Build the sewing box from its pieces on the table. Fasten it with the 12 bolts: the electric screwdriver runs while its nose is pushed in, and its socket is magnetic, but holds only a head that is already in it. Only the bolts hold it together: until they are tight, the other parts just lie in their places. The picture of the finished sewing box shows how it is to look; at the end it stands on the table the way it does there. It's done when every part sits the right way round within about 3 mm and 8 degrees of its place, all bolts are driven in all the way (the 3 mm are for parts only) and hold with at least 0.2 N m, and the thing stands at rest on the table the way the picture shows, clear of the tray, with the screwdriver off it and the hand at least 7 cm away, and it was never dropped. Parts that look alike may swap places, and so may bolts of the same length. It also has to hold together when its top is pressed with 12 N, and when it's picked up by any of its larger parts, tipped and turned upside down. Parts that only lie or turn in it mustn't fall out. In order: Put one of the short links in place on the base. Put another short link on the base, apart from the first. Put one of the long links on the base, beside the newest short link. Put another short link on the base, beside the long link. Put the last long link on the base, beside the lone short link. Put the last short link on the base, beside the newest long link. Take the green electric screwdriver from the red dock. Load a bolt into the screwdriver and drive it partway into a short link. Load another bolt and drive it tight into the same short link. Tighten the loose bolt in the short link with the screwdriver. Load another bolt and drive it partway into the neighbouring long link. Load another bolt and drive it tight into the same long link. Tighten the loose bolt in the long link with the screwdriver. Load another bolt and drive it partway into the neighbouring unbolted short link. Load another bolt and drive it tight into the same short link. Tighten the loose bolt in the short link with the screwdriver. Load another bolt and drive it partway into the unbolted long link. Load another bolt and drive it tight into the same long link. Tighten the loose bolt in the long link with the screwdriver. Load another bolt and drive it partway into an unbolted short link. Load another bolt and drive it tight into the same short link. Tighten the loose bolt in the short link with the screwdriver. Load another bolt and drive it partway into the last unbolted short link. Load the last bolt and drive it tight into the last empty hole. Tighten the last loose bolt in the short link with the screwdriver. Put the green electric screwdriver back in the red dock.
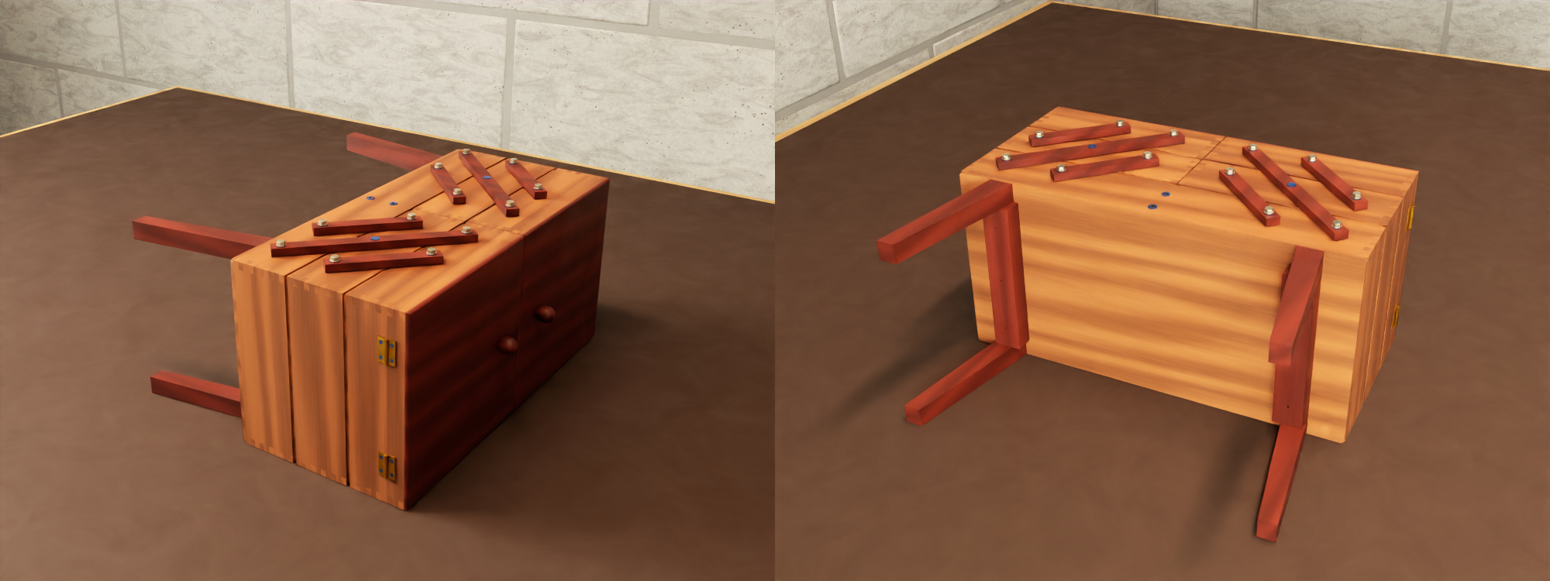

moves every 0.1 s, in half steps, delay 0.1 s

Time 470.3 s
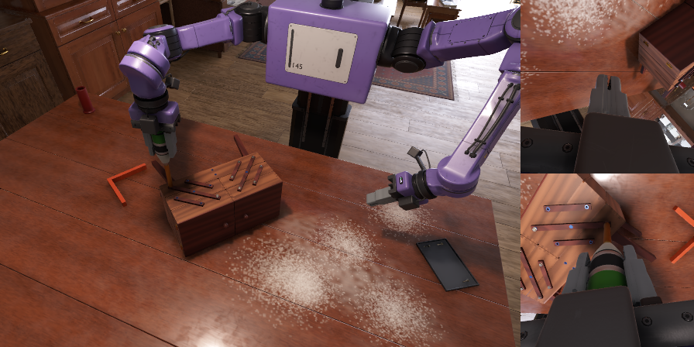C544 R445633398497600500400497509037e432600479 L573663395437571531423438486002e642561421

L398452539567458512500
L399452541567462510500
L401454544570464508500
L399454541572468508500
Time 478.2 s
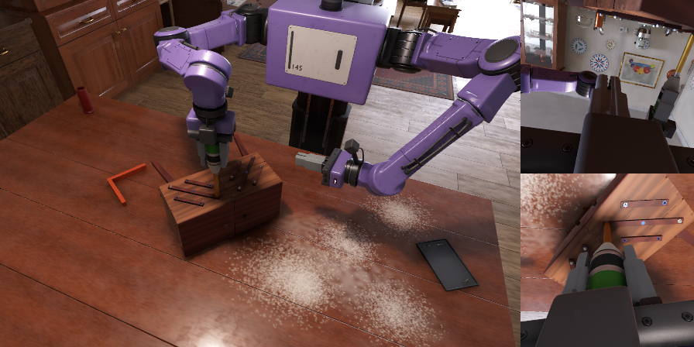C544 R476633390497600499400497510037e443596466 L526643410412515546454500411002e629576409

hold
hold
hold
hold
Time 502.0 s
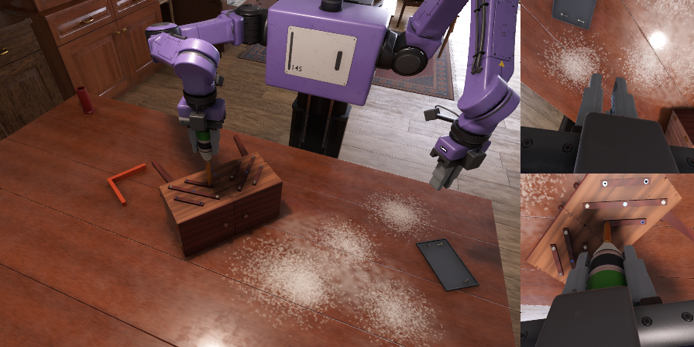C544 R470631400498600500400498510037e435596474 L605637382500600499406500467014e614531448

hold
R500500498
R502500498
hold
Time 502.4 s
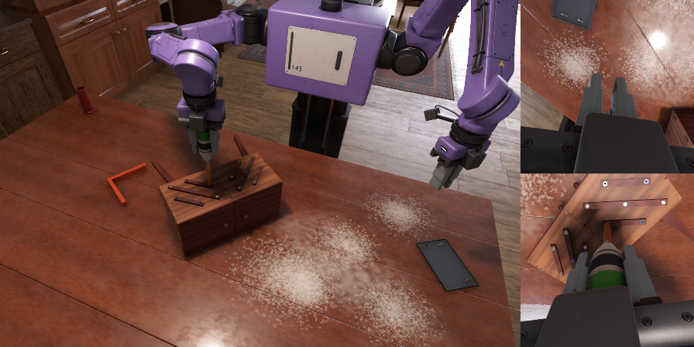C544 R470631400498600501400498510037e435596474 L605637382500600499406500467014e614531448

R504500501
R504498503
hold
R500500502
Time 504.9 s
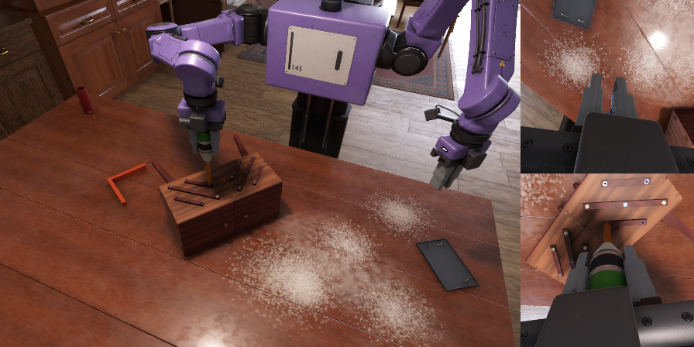C544 R470632400498600500400498510037e435596474 L605637382500600499406500467014e614531448

hold
hold
R500506500
hold
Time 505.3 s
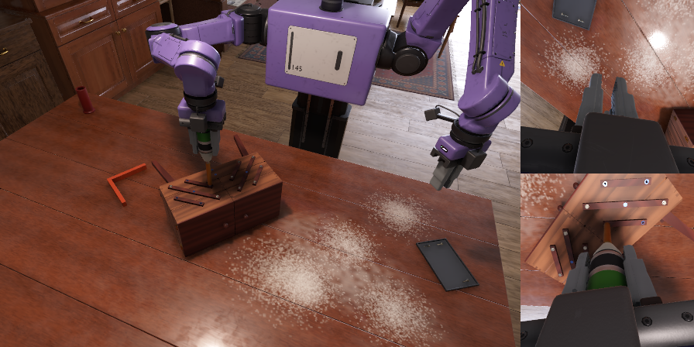C544 R470632400498600500400498510037e435596474 L605637382500600499406500467014e614531448

hold
hold
hold
hold
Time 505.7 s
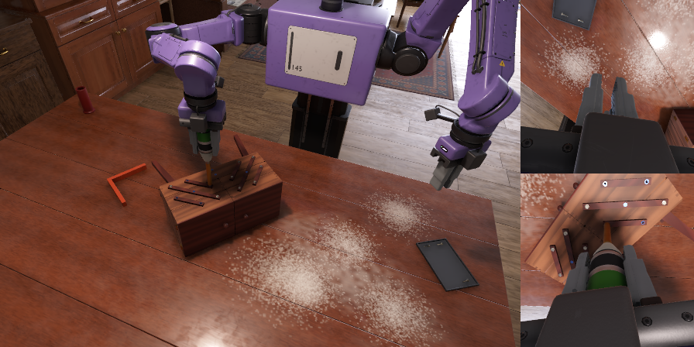C544 R470632400498600500400498510037e435596474 L605637382500600499406500467014e614531448

hold
hold
hold
hold
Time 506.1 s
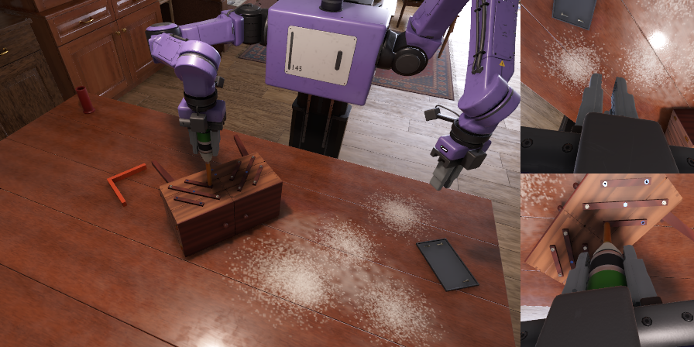C544 R470632400498600500400498510037e435596474 L605637382500600499406500467014e614531448

R500496500
R500484500
R500470500
R504454503e503478496
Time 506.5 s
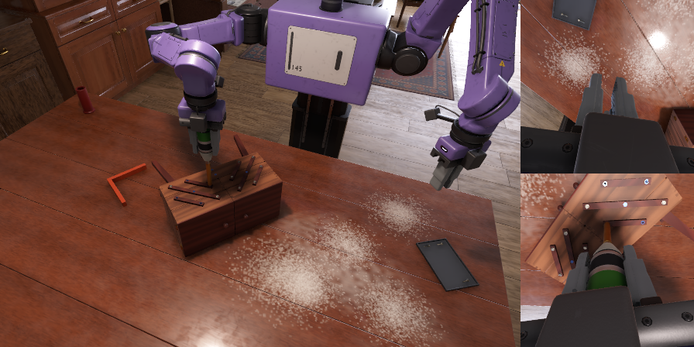C544 R470631400498600500400498510037e435595474 L605637381500600499406500467014e614531448

R525444508 Le501496496
R552446517
R581452522
R599450525
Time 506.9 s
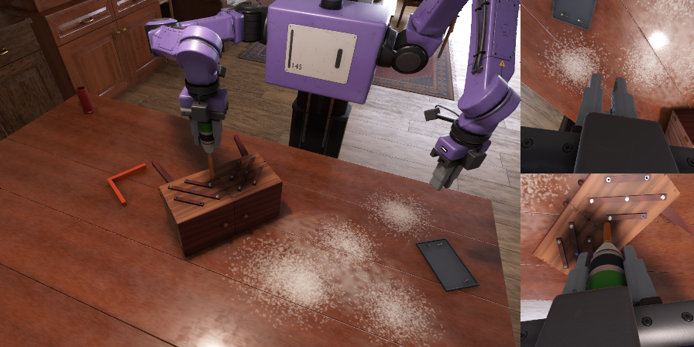C544 R474624401498600500400498510037e437591473 L605637382500600499406500467014e614531447

R609452529
R612452532e533454475
R612454532
R612456532
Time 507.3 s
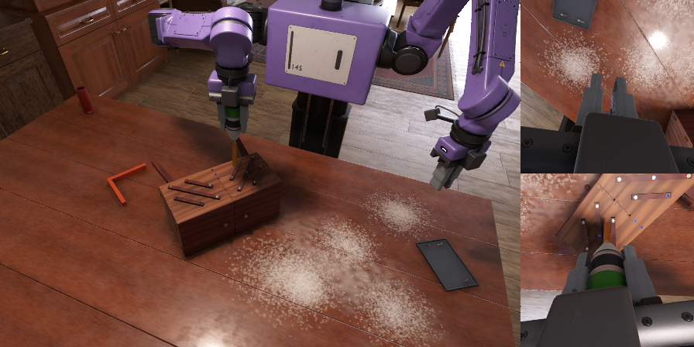C544 R489617405497600500400497510037e440585470 L605637381500600499406500467014e614531448

R606460531498500500500
R601466528e543462475
R587472525
R573478521
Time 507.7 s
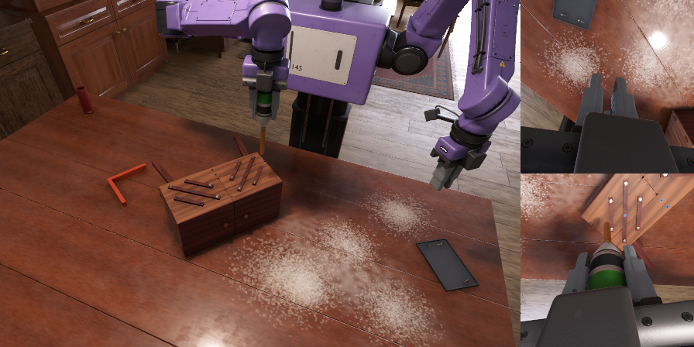C544 R508610411497600499401497510037e449576465 L605637381500600499406500467014e614531448

R556484516
R541492511
R523496508
R511498504
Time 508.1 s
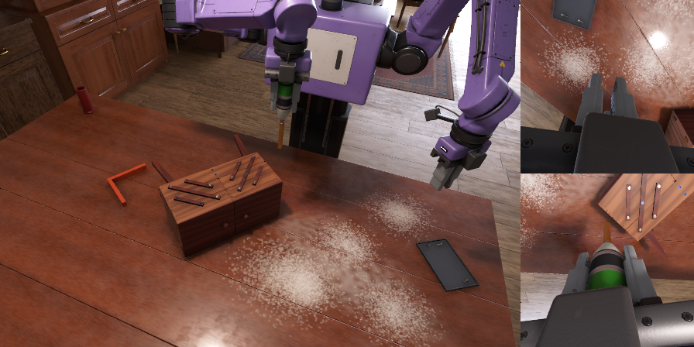C544 R517608413497600499401497510037e453574463 L605637381500600499406500467014e614531448

hold
hold
hold
hold
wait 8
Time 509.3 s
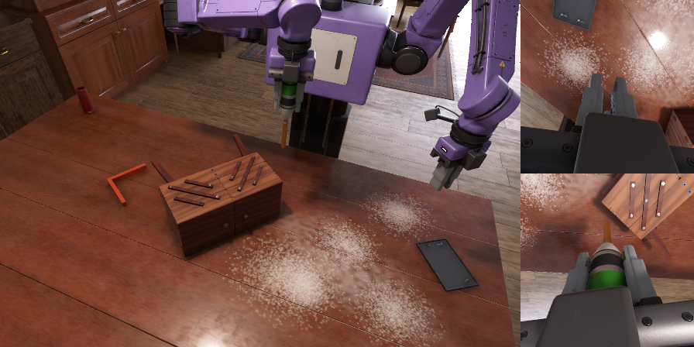C544 R518608414498600499400498510037e453573463 L605637381500600499406500467014e614531448

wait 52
L502504502500504500500
L504512503500514502500
L508526503500528502500
L512542502499542504500
L516556503499554506494
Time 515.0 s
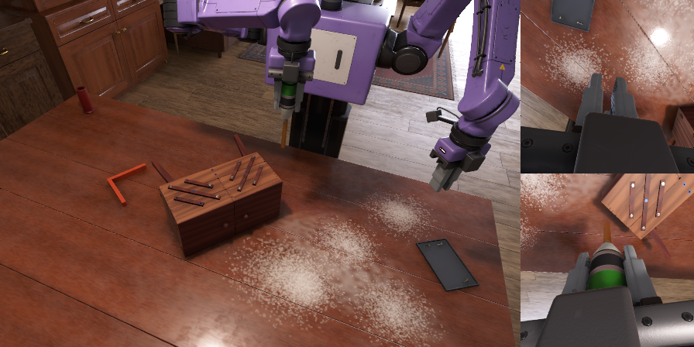C544 R518608414498600499400498510037e453573463 L606639382499600499403499475014e616531447

L518566503499564508500
L520574503497570508500
L522578504495574507500
L522578502492576509500
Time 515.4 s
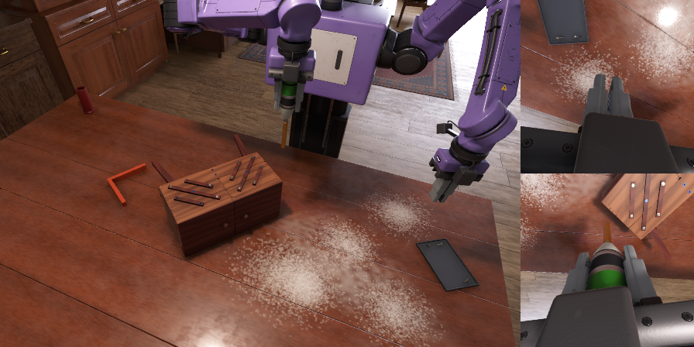C544 R518608414498600499400498510037e453573463 L609651383494600499401495515007e627537440

L522580504492576509500e577556467
L522578502492576509500
L524580502491574507500
L524580502491574507500
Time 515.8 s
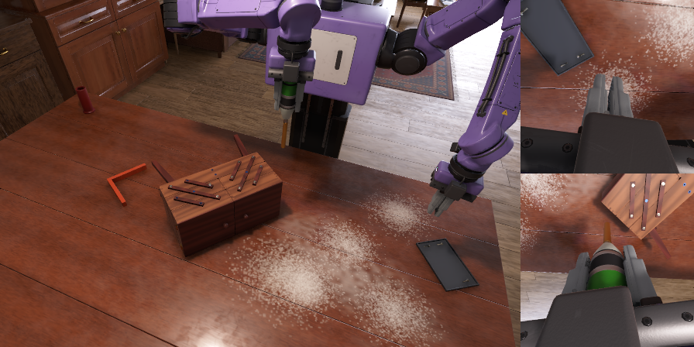C544 R518608414498600499400498510037e453574463 L613662383489599499414491550007e637544436

L522580504488574508500
L522580504488576508500
L522580504486576508500e569582488
L522578504486574508500
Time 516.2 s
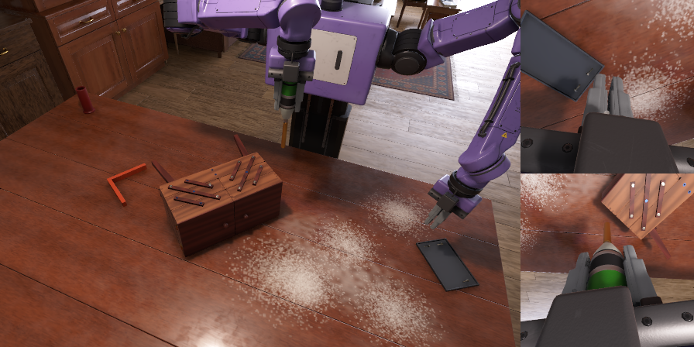C544 R518608414498600499400498510037e453574463 L617675383484599498442492581007e647555432

L520574503487568506500
L518568503487562506500
L516558503489552504500
L512550502491542505500
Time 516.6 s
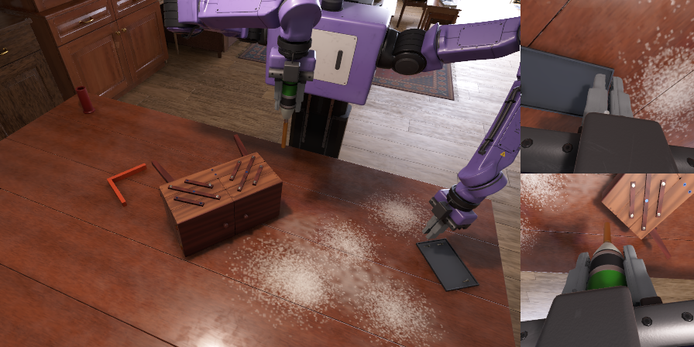C544 R518608414498600499400498510037e453574463 L621688384480598499479497598007e659571431

L508540501493526503500
L506530501496514501500
L502518500
hold
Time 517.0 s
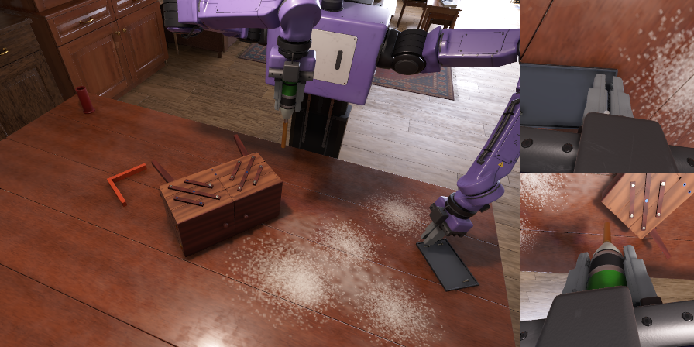C544 R518608414498600499400498510037e453573463 L622694384478598498491500600007e661576431

hold
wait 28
L500502500
L500506500
L500510500
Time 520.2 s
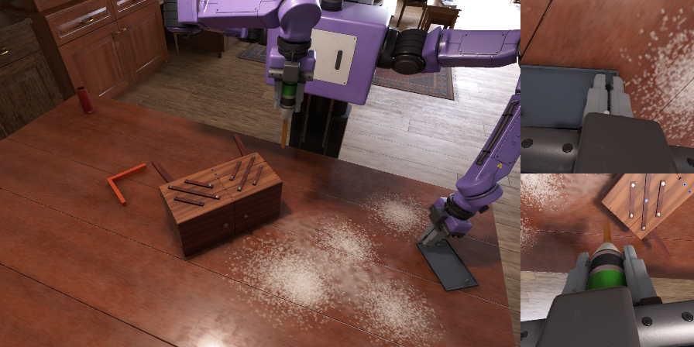C544 R518608414498600499400498510037e453573463 L622694384478598498491500600007e661576431

L500516498
L500518498
L500522500
L500520500e505520497
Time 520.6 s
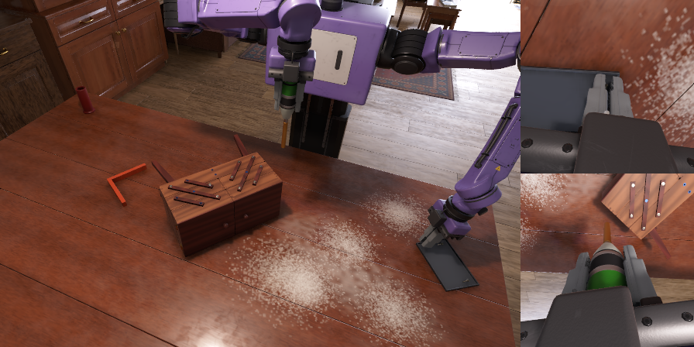C544 R518608414498600499400498510037e453573463 L622697383478598498491500600007e661578430

L500518500
L500514500
L500510500
hold
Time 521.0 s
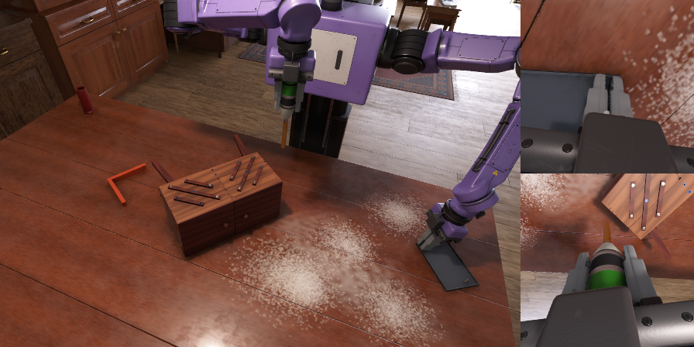C544 R518608414498600499400498510037e453573463 L622700383478598498491500600007e661581429

hold
hold
L500502502
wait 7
L500502500500500500504
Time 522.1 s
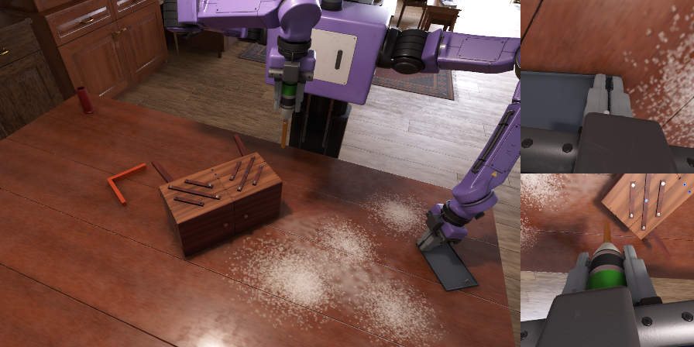C544 R518608414498600499400498510037e453573463 L622700383478598498491500600006e661581429

L500502500500500500504
hold
L499500504500500500497
hold
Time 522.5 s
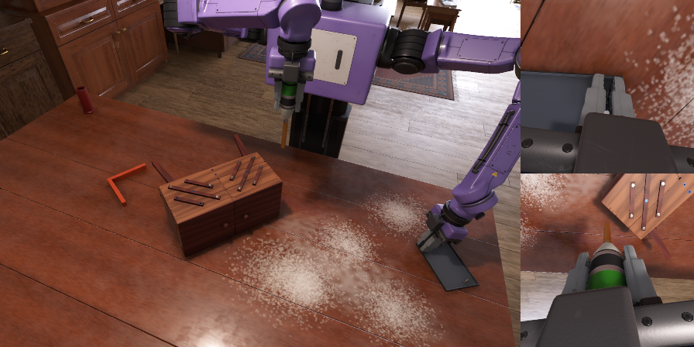C544 R518608414498600499400498510037e453573463 L622701383478598498491500600003e661582429

L504500503
L508498501
L514498500
L516498501
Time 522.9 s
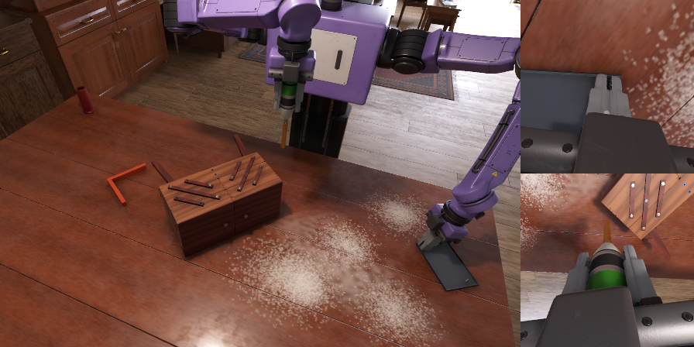C544 R518608414498600499400498510037e453573463 L623700383478598498491500600004e661581429

L516500501501500492500
L512502500501500482500
L508504499503500472500
L504504501504500468500
